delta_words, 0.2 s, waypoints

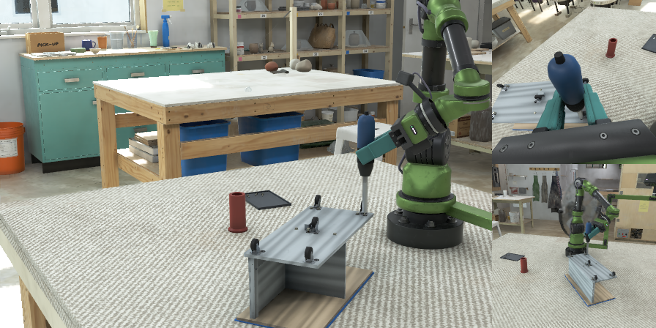R 225 291 1306, -80 54 28, 33 0 94, 32. Camera 540, 0 23 97, 100 2 0

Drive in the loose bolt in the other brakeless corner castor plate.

R right 1 near 2 tipaway 0 close 32
